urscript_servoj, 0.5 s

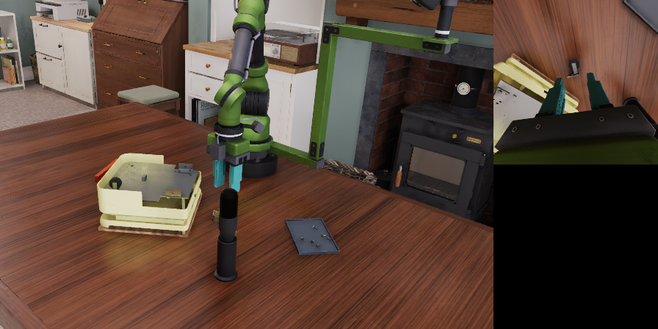R joints -32 14 -2 120 -14 54 16, 298 175 861, 0 0 -100, 0 100 0, 40. Camera 1057 870 1362, -70 -59 -40, -66 75 5
servoj([-0.5640, 0.2373, -0.0369, 2.0891, -0.2374, 0.9458, 0.2710])
rq_move(147)

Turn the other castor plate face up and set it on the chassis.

servoj([-0.5635, 0.2873, -0.0330, 2.1139, -0.2195, 0.8645, 0.2747])
